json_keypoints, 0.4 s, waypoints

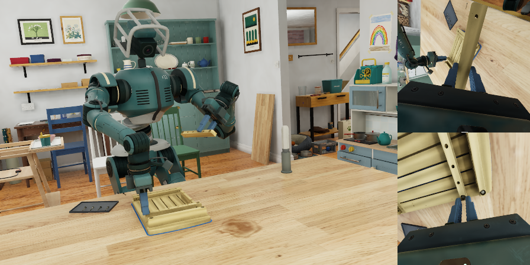R 612 -337 53, -3 3 -100, 94 -33 -4, 11. L 472 5 227, 0 -70 -71, 0 71 -70, 27. Base. Camera 1558 -782 447, -81 57 -16, 58 81 -8
{"right": {"points": [615.6, -341.2, 173.3, 597.7, -332.2, 53.9, 626.9, -342.3, 52.8]}, "left": {"points": [471.3, 89.8, 312.5, 471.7, 21.9, 210.8, 471.6, -11.4, 243.8]}, "base": [0.0, 0.0, 0.000]}

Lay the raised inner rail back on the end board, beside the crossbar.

{"right": {"points": [611.9, -334.9, 211.2, 594.0, -326.0, 91.9, 623.2, -336.1, 90.8]}, "left": {"points": [471.8, 89.7, 312.3, 471.6, 12.5, 219.9, 471.5, -2.0, 234.3]}}
